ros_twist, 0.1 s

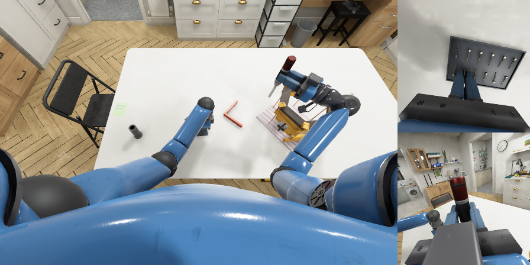R 549 -318 379, 63 77 0, 77 -63 0, 30. L 511 -30 15, 0 1 -100, 100 9 0, 9. Base. Head 0 64. Camera 92 0 826, 44 0 -90, 0 -100 0

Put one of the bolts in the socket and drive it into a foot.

right_twist: {linear: {x: 0.000, y: 0.000, z: 0.000}, angular: {x: 0.00, y: 0.00, z: 0.00}}
right_gripper: {position: 0.000}
left_twist: {linear: {x: 0.000, y: 0.000, z: 0.005}, angular: {x: 0.00, y: 0.00, z: 0.00}}
left_gripper: {position: 0.012}
cmd_vel: {linear: {x: 0.000, y: 0.000}, angular: {z: 0.00}}
head: {pan: 0.00, tilt: 0.00}
